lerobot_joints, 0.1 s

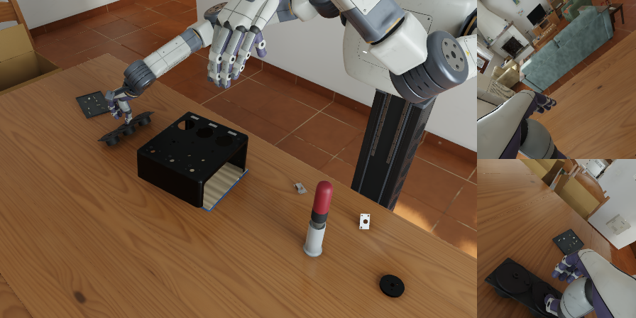R joints 40 62 -48 66 32 -77 92, 526 -659 820, 0 -3 -100, 8 -100 3, 32, tips 16 28 123, 21 74 125, 4 77 125, -12 80 122, -27 82 110. L joints 99 -5 -48 63 42 -110 49, 618 -57 1278, 0 0 -100, -100 0 0, 96, tips 15 12 123, 21 -106 124, 4 -106 125, -13 -107 122, -28 -104 102. Torso joints 705. Base. Camera 1074 361 1611, -55 -51 -66, -68 74 0
{"right_j1.pos": 40.1, "right_j2.pos": 62.2, "right_j3.pos": -47.8, "right_j4.pos": 66.5, "right_j5.pos": 32.1, "right_j6.pos": -76.7, "right_j7.pos": 92.4, "right_grip.pos": 33, "right_thumb_x.pos": 15.9, "right_thumb_y.pos": 28.2, "right_thumb_z.pos": 122.9, "right_index_x.pos": 21.0, "right_index_y.pos": 73.7, "right_index_z.pos": 125.2, "right_middle_x.pos": 4.1, "right_middle_y.pos": 76.7, "right_middle_z.pos": 125.0, "right_ring_x.pos": -12.4, "right_ring_y.pos": 80.2, "right_ring_z.pos": 121.7, "right_little_x.pos": -27.4, "right_little_y.pos": 82.3, "right_little_z.pos": 109.7, "left_j1.pos": 98.6, "left_j2.pos": -5.4, "left_j3.pos": -48.1, "left_j4.pos": 63.4, "left_j5.pos": 41.7, "left_j6.pos": -110.1, "left_j7.pos": 48.6, "left_grip.pos": 100, "left_thumb_x.pos": 15.0, "left_thumb_y.pos": 12.0, "left_thumb_z.pos": 123.1, "left_index_x.pos": 21.1, "left_index_y.pos": -105.6, "left_index_z.pos": 124.2, "left_middle_x.pos": 4.0, "left_middle_y.pos": -106.2, "left_middle_z.pos": 125.3, "left_ring_x.pos": -12.6, "left_ring_y.pos": -106.9, "left_ring_z.pos": 121.5, "left_little_x.pos": -28.2, "left_little_y.pos": -104.4, "left_little_z.pos": 102.2, "t1.pos": 705.2, "forward.pos": 0.0, "left.pos": 0.0, "turn_left.pos": 0.0}

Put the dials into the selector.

{"right_j1.pos": 39.9, "right_j2.pos": 61.8, "right_j3.pos": -47.9, "right_j4.pos": 66.1, "right_j5.pos": 31.8, "right_j6.pos": -76.4, "right_j7.pos": 92.7, "right_grip.pos": 52, "right_thumb_x.pos": 14.9, "right_thumb_y.pos": 14.2, "right_thumb_z.pos": 124.7, "right_index_x.pos": 20.9, "right_index_y.pos": 79.6, "right_index_z.pos": 125.7, "right_middle_x.pos": 4.1, "right_middle_y.pos": 79.5, "right_middle_z.pos": 125.5, "right_ring_x.pos": -12.4, "right_ring_y.pos": 80.4, "right_ring_z.pos": 121.7, "right_little_x.pos": -27.4, "right_little_y.pos": 82.4, "right_little_z.pos": 109.7, "left_j1.pos": 98.6, "left_j2.pos": -5.4, "left_j3.pos": -48.1, "left_j4.pos": 63.4, "left_j5.pos": 41.7, "left_j6.pos": -110.1, "left_j7.pos": 48.6, "left_grip.pos": 100, "left_thumb_x.pos": 15.0, "left_thumb_y.pos": 12.0, "left_thumb_z.pos": 123.1, "left_index_x.pos": 21.1, "left_index_y.pos": -105.6, "left_index_z.pos": 124.2, "left_middle_x.pos": 4.0, "left_middle_y.pos": -106.2, "left_middle_z.pos": 125.3, "left_ring_x.pos": -12.6, "left_ring_y.pos": -106.9, "left_ring_z.pos": 121.5, "left_little_x.pos": -28.2, "left_little_y.pos": -104.4, "left_little_z.pos": 102.2, "t1.pos": 705.2, "forward.pos": 0.0, "left.pos": 0.0, "turn_left.pos": 0.0}
